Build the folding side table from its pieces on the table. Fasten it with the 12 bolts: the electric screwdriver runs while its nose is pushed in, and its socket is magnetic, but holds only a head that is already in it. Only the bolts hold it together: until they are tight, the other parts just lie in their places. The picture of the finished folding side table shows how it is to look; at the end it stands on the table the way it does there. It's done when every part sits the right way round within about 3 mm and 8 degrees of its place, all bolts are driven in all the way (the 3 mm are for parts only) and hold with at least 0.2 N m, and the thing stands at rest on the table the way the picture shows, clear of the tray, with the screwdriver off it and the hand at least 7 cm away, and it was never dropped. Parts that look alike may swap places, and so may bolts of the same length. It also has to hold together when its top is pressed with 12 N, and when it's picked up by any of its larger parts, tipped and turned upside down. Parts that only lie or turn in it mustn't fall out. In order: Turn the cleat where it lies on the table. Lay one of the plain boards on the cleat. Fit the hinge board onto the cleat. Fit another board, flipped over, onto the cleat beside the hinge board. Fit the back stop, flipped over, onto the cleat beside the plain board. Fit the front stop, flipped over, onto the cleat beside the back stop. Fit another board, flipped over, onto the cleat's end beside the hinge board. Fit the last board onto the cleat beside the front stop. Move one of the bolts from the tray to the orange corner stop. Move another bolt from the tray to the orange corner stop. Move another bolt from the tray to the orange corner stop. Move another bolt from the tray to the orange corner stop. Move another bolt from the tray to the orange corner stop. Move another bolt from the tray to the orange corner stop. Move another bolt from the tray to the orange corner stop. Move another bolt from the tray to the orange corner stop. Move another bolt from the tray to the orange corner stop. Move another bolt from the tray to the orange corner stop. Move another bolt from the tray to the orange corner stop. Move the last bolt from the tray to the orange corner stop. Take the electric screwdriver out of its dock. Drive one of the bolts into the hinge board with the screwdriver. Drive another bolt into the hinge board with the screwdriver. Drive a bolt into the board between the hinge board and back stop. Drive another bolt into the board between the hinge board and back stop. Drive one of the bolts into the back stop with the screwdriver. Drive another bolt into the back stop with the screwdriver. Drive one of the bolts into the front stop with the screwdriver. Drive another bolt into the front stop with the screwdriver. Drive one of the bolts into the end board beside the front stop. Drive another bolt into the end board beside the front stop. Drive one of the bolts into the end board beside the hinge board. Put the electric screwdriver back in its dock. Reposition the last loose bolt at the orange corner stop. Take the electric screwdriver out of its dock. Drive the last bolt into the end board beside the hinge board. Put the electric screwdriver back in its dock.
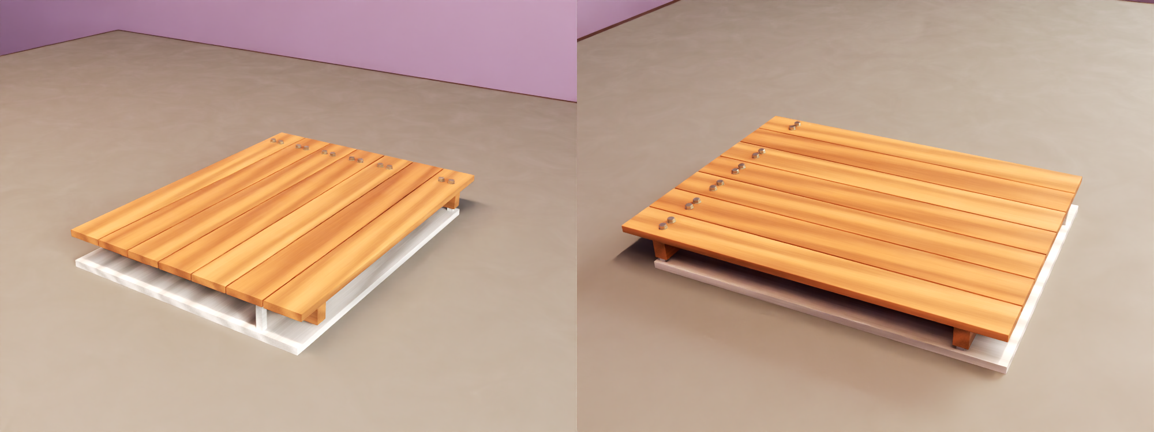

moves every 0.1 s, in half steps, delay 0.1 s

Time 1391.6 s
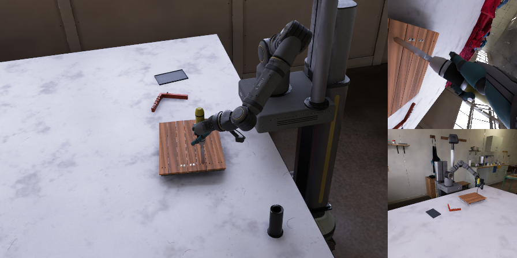C538 R488725545471544585407509464000t557580565i518526565m504524552e570657565

R498500500
R502500500
hold
hold
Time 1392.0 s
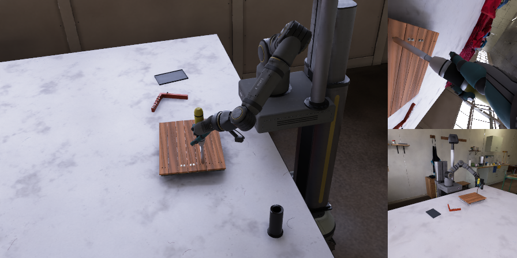C538 R488725545471544585407509463000t557580565i518526565m504524552e569657565

hold
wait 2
Re469482510
hold
hold
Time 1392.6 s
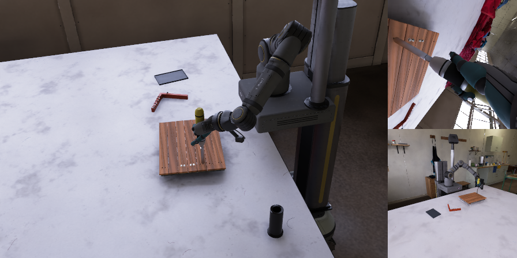C538 R488725545471544585407509463000t557580565i518526565m504524552e569657565

hold
hold
R498502502
R498504502
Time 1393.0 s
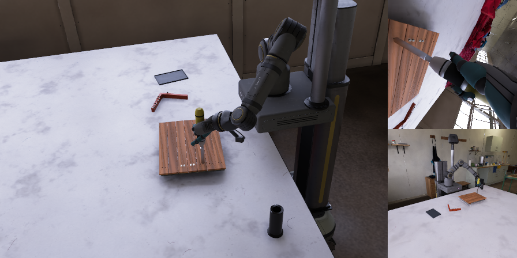C538 R488726545471544585407509463000t557580565i518526565m504524552e566655566

hold
hold
hold
R500504502
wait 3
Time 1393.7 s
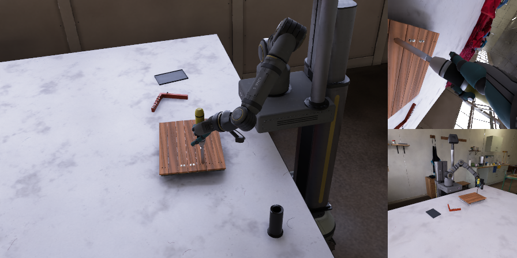C538 R488726545471545585407509463000t557580565i518526565m504524552e566655566

R498504502
hold
hold
hold
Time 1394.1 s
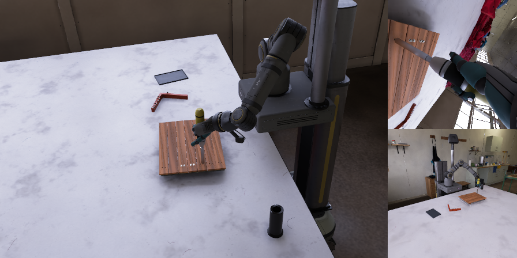C538 R488726545471545585407509463000t557580565i518526565m504524552e566655566

hold
R498504502
hold
hold
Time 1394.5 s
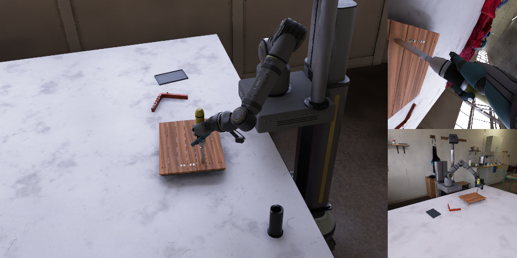C538 R488726545471545585407509463000t557580565i518526564m504524552e566655566

hold
hold
R500504502
hold
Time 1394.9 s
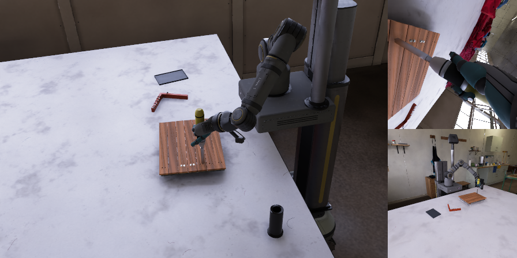C538 R488726545471545585407509463000t557580565i518526564m504524552e566655566

hold
R498504500
hold
hold
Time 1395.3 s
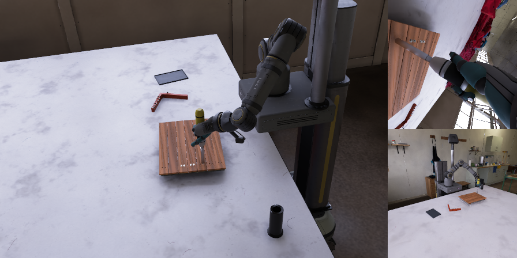C538 R488727545471545585407509463000t557580565i518526565m504524552e566655566

R498504502
hold
hold
R500504502
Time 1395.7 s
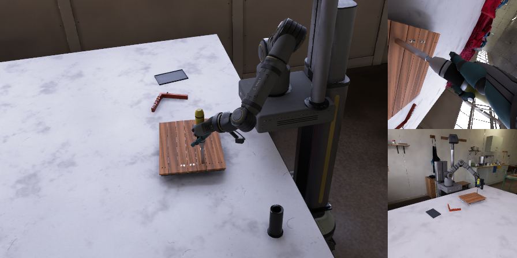C538 R488727545471545585407509463000t557580565i518526564m504524552e566655565

hold
hold
R498504502
hold
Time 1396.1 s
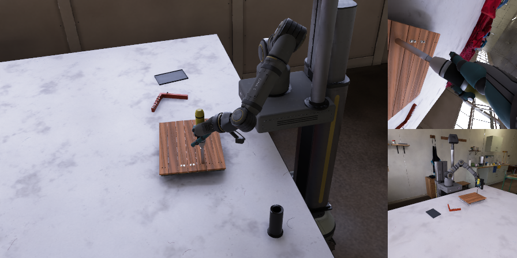C538 R488727545471545585407509463000t557580565i518526564m504524552e566655565

R498504502
hold
hold
hold
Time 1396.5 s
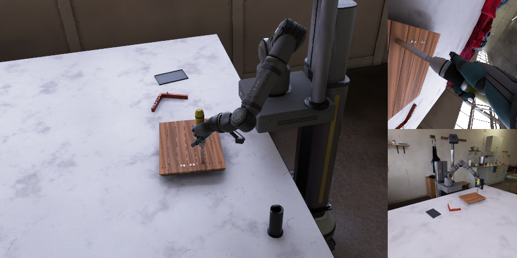C538 R488727545471545585407509463000t557580565i518526564m504524552e566655565

R500506502
hold
R498504502
hold
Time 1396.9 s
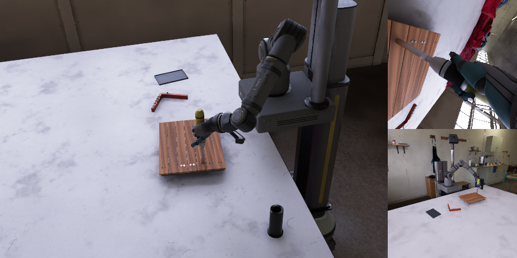C538 R488727545471545585407509463000t557580565i518526564m504524552e566655565

R498504500
hold
hold
hold
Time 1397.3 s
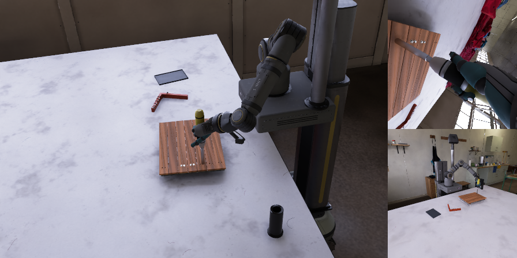C538 R488727545471545585407509463000t557580565i518526564m504524552e566656565

hold
hold
hold
hold
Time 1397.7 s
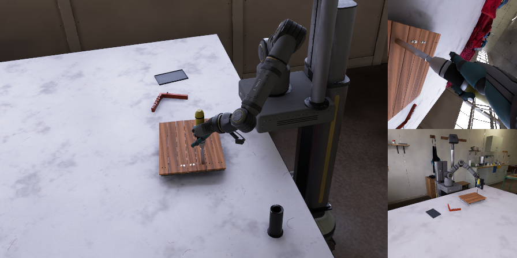C538 R488727544471545585407509463000t557580565i518526564m504524552e566656565

Re451482513
hold
R498502502
hold
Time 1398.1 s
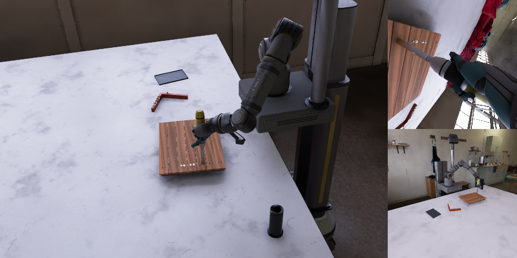C538 R488727545471545585407509464000t557580565i518526565m504524552e560653567

R500504502502500500500
hold
hold
R498504502
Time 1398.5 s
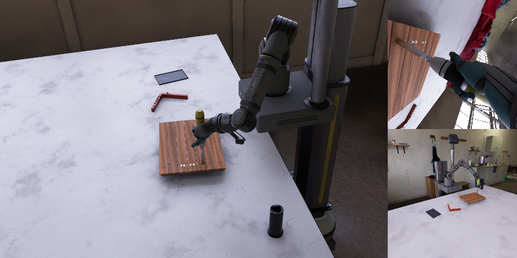C538 R488727544471544585407509463000t557580565i518526565m504524553e560653567

R498506502
hold
R498504502
hold
R498504502
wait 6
Re490502499
hold
hold
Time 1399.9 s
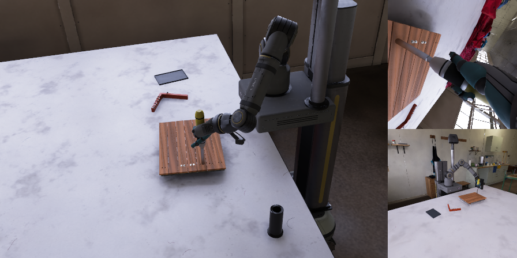C538 R488728544471545585407509463000t557580565i518526565m504524553e559653567

hold
hold
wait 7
R500502502
R500496502
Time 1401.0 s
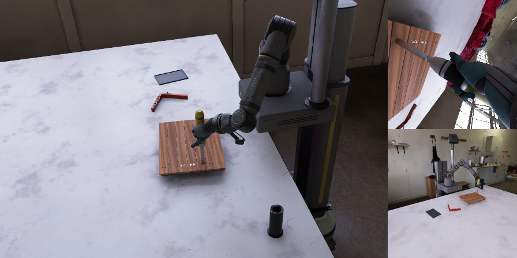C538 R488728544471544585407509463000t557580565i518526565m504524553e558653567

R501494510496500500500
R504500524484500503500
R507506538470500506500
R509514549461500509500
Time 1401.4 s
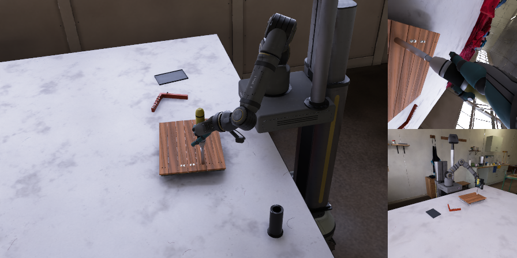C538 R488727546471548583407507463000t557580565i518526565m504524553e559651569

R510518553457500509500
R510522553457500511500
R509524549459500509500
R509524545462500509500
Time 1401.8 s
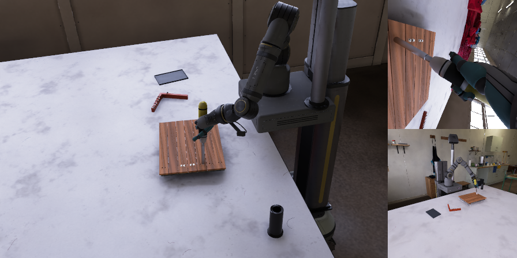C538 R490731554467565568407491463000t557580565i518526565m504524553e562643577

R509520538468500506500
R506512528478500503500
R503500520488500503500
R501490514
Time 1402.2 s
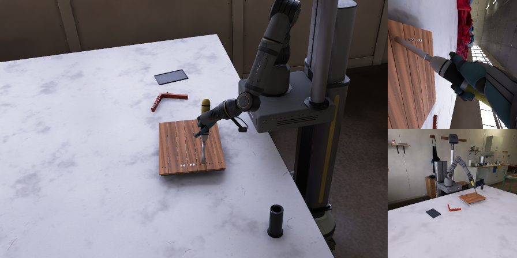C538 R491734558464573558408483465000t557580565i518526565m504524553e563641581

R501478510
R501470510
R501468508
R501476508
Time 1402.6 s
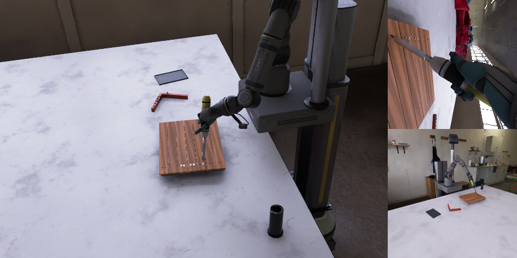C538 R491731559464573558408483465000t557580565i518526565m504524553e563639583

hold
hold
hold
hold
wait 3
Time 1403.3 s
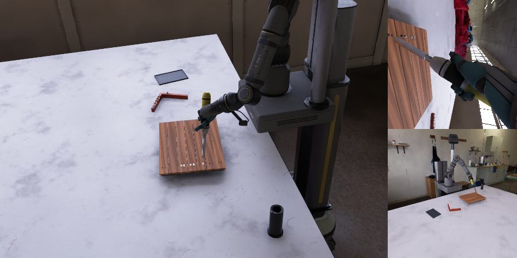C538 R492729560464573558408483465000t557580565i518526565m504524553e563637586

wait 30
R497496508500504496500
R493492519501508492500
R487486541507516481500
R480482565512524473500
R474482588516530463500
